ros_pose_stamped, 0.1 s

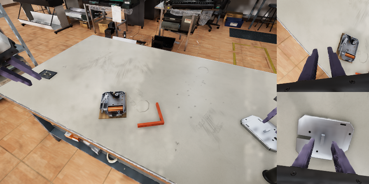R 499 -583 819, 0 0 -100, 91 43 0, 46. L 509 398 1044, 41 -11 -91, 53 -78 33, 26. Base. Camera 151 4 1349, 71 3 -70, 4 -100 0
right_pose: {position: {x: 0.4989, y: -0.5829, z: 0.8190}, orientation: {x: -0.536, y: -0.844, z: 0.000, w: 0.000}}
right_gripper: {position: 0.0462}
left_pose: {position: {x: 0.5089, y: 0.3982, z: 1.0442}, orientation: {x: 0.926, y: 0.310, z: 0.181, w: 0.118}}
left_gripper: {position: 0.0264}
base: {forward: 0.0000, left: 0.0000, turn_left: 0.000}

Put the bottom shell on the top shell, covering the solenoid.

right_pose: {position: {x: 0.4989, y: -0.5829, z: 0.8181}, orientation: {x: -0.536, y: -0.844, z: -0.001, w: 0.000}}
right_gripper: {position: 0.0262}
left_pose: {position: {x: 0.5090, y: 0.3982, z: 1.0442}, orientation: {x: 0.926, y: 0.310, z: 0.181, w: 0.118}}
